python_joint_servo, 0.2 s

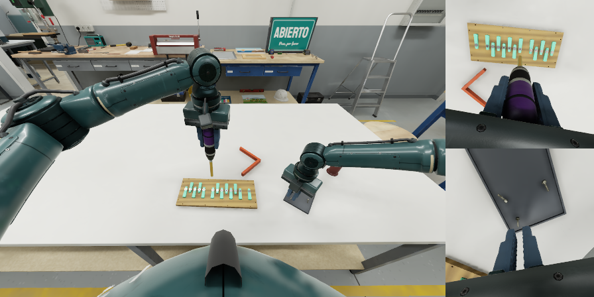R joints 93 51 -122 104 84 -60 -78, 427 -261 44, -1 0 -100, -74 -68 1, 10. L joints 90 19 -77 91 89 -102 62, 466 40 267, 3 0 -100, 17 99 1, 32. Torso joints 388. Base. Head 0 42. Camera 113 0 563, 74 0 -67, 0 -100 0
right.servo_j([1.621, 0.886, -2.136, 1.811, 1.472, -1.054, -1.368])
right.gripper.move(0.010)
left.servo_j([1.575, 0.336, -1.351, 1.585, 1.561, -1.787, 1.074])
left.gripper.move(0.032)
torso.move(0.388)
base.move(0.000, 0.000, 0.000)
head.move(0.003, 0.733)

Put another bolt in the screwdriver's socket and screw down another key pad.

right.servo_j([1.622, 0.886, -2.136, 1.812, 1.471, -1.054, -1.363])
left.servo_j([1.576, 0.336, -1.350, 1.585, 1.562, -1.789, 1.075])
left.gripper.move(0.000)
